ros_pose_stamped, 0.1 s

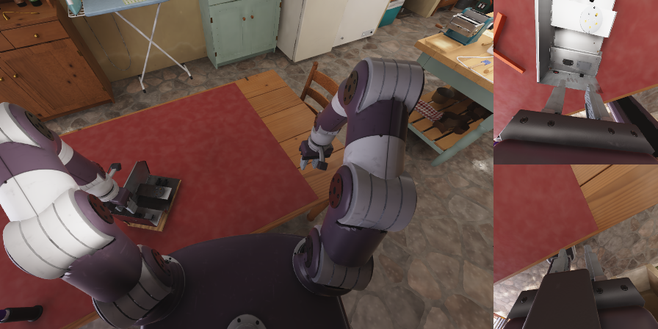R 403 -294 1004, 0 0 -100, 0 -100 0, 34. L 340 374 956, -2 1 -100, -29 -96 0, 38. Base. Camera 13 -12 1672, 53 -7 -84, -13 -99 0
right_pose: {position: {x: 0.4028, y: -0.2939, z: 1.0042}, orientation: {x: -1.000, y: 0.001, z: -0.002, w: 0.001}}
right_gripper: {position: 0.0342}
left_pose: {position: {x: 0.3400, y: 0.3744, z: 0.9558}, orientation: {x: -0.989, y: 0.147, z: 0.009, w: 0.003}}
left_gripper: {position: 0.0384}
base: {forward: 0.0000, left: 0.0000, turn_left: 0.000}

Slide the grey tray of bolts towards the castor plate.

right_pose: {position: {x: 0.4027, y: -0.2932, z: 1.0044}, orientation: {x: -1.000, y: 0.001, z: -0.002, w: 0.000}}
left_pose: {position: {x: 0.3398, y: 0.3752, z: 0.9556}, orientation: {x: -0.989, y: 0.147, z: 0.008, w: 0.002}}
base: {forward: -0.0104, left: 0.0271, turn_left: 0.000}
